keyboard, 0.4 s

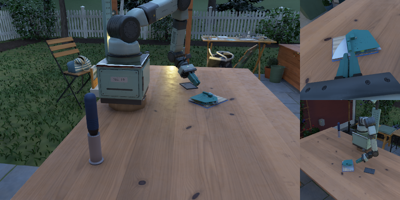R 265 410 1267, 49 55 -67, -80 -1 -60, 6. Camera 1241, 0 38 93, 100 0 0

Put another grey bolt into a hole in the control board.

> a1 f3 s38 k13 e2 l9 x6
